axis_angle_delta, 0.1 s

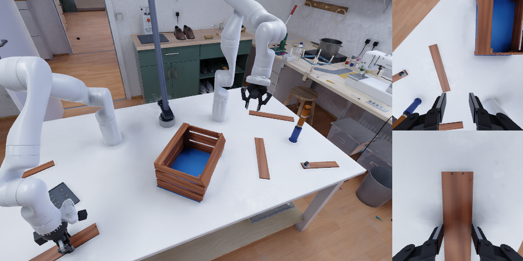R 578 -516 25, 0 0 -100, 96 28 0, 48. L 379 319 301, 0 0 -100, -68 -73 0, 41. Camera 1016 -216 807, -71 29 -64, 36 93 3

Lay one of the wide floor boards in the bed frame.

right position: 0.0 0.3 1.3; rotation: -0.06 -0.99 -0.14 0.2; gripper: 3.9
left position: 0.0 0.0 0.0
